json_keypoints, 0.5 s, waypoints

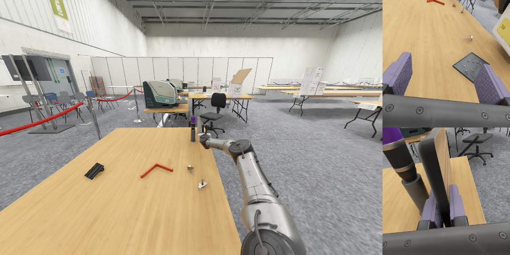R 247 -1037 866, 25 -97 -6, -97 -25 0, 13. L 380 319 893, 0 -100 -9, -100 0 7, 94. Base. Head -80 22. Camera 176 -91 1292, 16 -92 -37, -99 -17 0
{"right": {"points": [216.9, -920.8, 872.3, 262.6, -1032.8, 865.5, 230.8, -1041.0, 865.6]}, "left": {"points": [380.8, 438.2, 904.1, 323.6, 318.6, 896.7, 437.3, 318.9, 889.2]}, "base": [0.0, 0.0, 0.000], "head": [-1.400, 0.380]}

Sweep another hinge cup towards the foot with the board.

{"right": {"points": [225.7, -946.3, 866.5, 264.9, -1060.1, 862.0, 245.2, -1065.1, 862.0]}, "left": {"points": [381.1, 437.6, 904.0, 323.9, 318.0, 896.7, 437.6, 318.3, 889.1]}, "base": [0.2, 0.0, 0.000], "head": [-1.400, 0.382]}
